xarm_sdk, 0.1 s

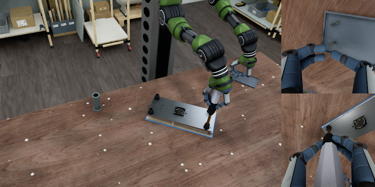R 664 -358 954, 0 0 -100, -99 -17 0, 19, tips 0 -18 145, 12 17 146, -12 20 145. L 478 83 787, -24 -15 -96, 90 34 -28, 9, tips 0 14 129, 12 -12 131, -12 -13 131. Base. Camera 1071 -1044 1683, -59 44 -68, 59 81 2
right.set_servo_cartesian([663.5, -357.8, 954.0, -179.9, -0.3, -80.2])
right.set_gripper_position(126)
right.move_thumb(0.0, -17.5, 144.9)
right.move_index(11.5, 17.0, 145.6)
right.move_middle(-11.5, 19.6, 145.5)
left.set_servo_cartesian([478.3, 83.2, 786.8, -163.5, 3.2, 111.5])
left.set_gripper_position(59)
left.move_thumb(0.0, 13.6, 129.2)
left.move_index(11.5, -12.2, 130.6)
left.move_middle(-11.5, -12.6, 130.7)
base.move(0.0, 0.0, 0.0)

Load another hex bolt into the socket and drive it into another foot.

right.set_servo_cartesian([663.8, -357.8, 950.5, -179.8, -0.3, -80.1])
right.set_gripper_position(25)
right.move_thumb(0.0, 10.3, 131.4)
right.move_index(11.5, -6.1, 134.6)
right.move_middle(-11.5, -4.4, 135.0)
left.set_servo_cartesian([478.6, 83.0, 786.8, -163.5, 3.2, 111.5])
left.set_gripper_position(60)
left.move_thumb(0.0, 13.3, 129.6)
left.move_index(11.5, -12.1, 130.7)
left.move_middle(-11.5, -12.7, 130.7)
base.move(0.0, 0.2, 0.0)
